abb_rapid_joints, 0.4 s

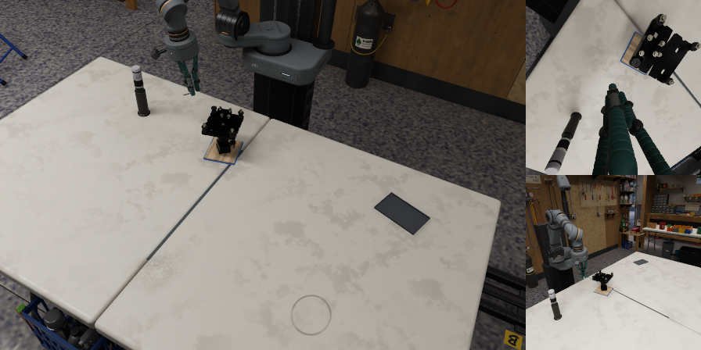R joints 52 -47 14 105 -14 78 156, 457 -112 188, -8 12 -99, 12 99 12, 14. Torso joints 676. Base. Camera 1547 648 1098, -65 -29 -71, -44 90 4
MoveAbsJ [51.9,-47.1,14.1,105.1,-14.5,78.2,156.5], vmax, fine, tool0;
g_MoveTo 14.5;
Set_torso [675.6];
Set_base [0.0,0.0,0.0];

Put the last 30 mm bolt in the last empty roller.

MoveAbsJ [59.7,-43.4,16.0,109.4,7.7,75.6,149.1], vmax, fine, tool0;
g_MoveTo 0.1;
Set_base [0.0,0.2,0.0];
